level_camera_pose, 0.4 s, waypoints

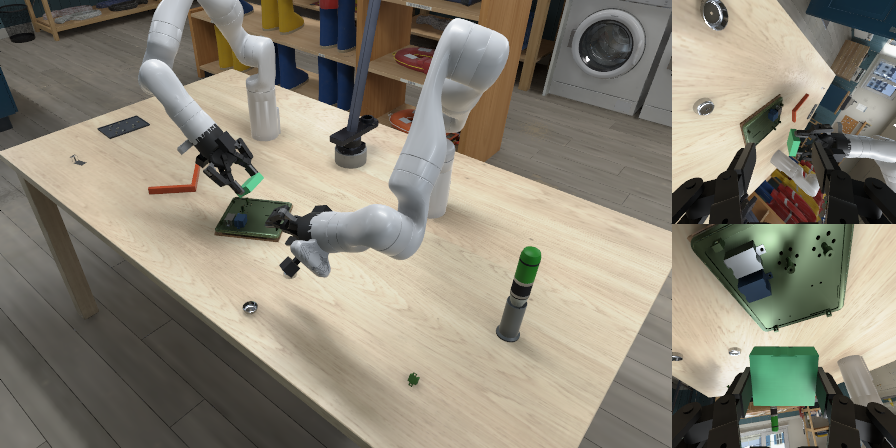R -226 687 1083, 62 76 -21, 46 -13 88, 57. L -107 653 830, -62 48 62, -62 -79 -1, 55. Camera 831, 0 61 80, 100 0 0
R444672521562576479546487588057 L473663457438548562438421499055

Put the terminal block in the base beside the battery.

R451678528529595493531498595048 L490669441453572552427436522050
